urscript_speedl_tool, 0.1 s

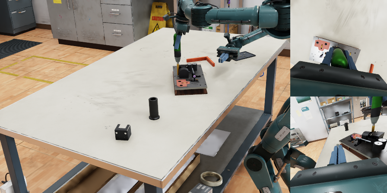R 347 670 1826, -53 12 -84, -84 0 54, 2. L 116 569 1809, -25 97 0, -3 0 100, 34. Base. Camera 776, -3 42 91, 100 7 0

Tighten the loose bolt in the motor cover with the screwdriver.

speedl(in_tool([0.000, 0.000, 0.000, 0.00, 0.00, 0.00]), a=5) # right
rq_move(255) # right
speedl(in_tool([0.001, 0.002, 0.008, 0.00, 0.00, 0.00]), a=5) # left
rq_move(255) # left
set_base([0.000, 0.000, 0.00])
